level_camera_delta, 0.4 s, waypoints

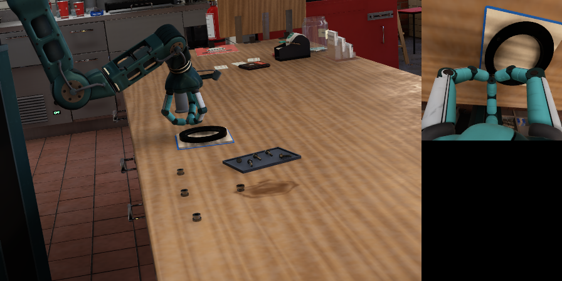R -102 402 1634, 0 100 0, -25 0 -97, 13, tips 0 -15 136, 13 7 136, -13 7 136. Base. Camera 1194, -3 27 96, 99 11 0

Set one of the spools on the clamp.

R500507500500500500496t500501500i499498499m501498498 B500500500
